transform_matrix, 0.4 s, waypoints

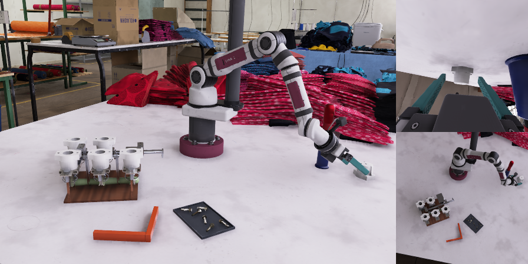R -14 548 42, -55 59 -60, -73 -68 0, 80. Camera 1215 547 495, -87 -40 -30, -43 90 3
matrix: 0.409 -0.730 -0.548 -0.014 -0.434 -0.683 0.587 0.548 -0.803 -0.002 -0.596 0.042; gripper: 0.080

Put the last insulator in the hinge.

matrix: 0.405 -0.731 -0.550 -0.040 -0.429 -0.683 0.591 0.573 -0.807 -0.004 -0.590 0.017
